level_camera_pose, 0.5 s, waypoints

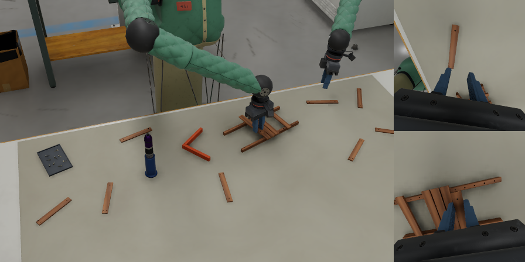R 260 1298 1430, 3 100 -5, -82 0 -57, 20. L 568 1235 1655, -12 99 -10, -4 -10 -99, 36. Base. Camera 1357, 0 68 74, 100 -1 0
R565824607503600495418500443020 L642809664488599490496490401036 B500500500

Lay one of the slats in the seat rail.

R565825607503600496418500443016 L646826667500600500503500400036
